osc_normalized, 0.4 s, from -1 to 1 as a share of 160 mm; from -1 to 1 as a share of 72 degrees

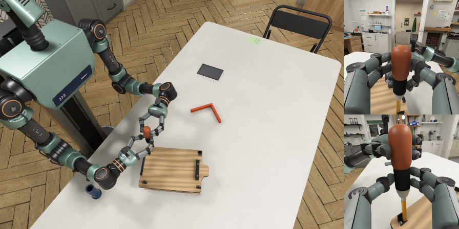R 500 -11 206, 19 98 -3, 98 -19 1, 22, tips 0 -19 144, 12 21 146, -12 21 146. L 500 3 254, 15 -99 3, -99 -15 0, 27, tips 0 21 145, 12 -23 146, -12 -23 146. Base. Camera 869 -334 1088, -32 46 -83, 86 51 -5

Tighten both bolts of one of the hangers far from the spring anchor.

[0.002, -0.004, 0.006, 0.001, -0.001, 0.046, 0.63, 0.000, -0.200, 0.101, 0.000, 0.178, 0.072, 0.000, 0.174, 0.071, -0.005, -0.001, 0.007, -0.001, 0.000, 0.044, 0.80, 0.000, 0.000, 0.000, 0.000, 0.000, 0.000, 0.000, 0.000, 0.000, 0.000, 0.000, 0.000]
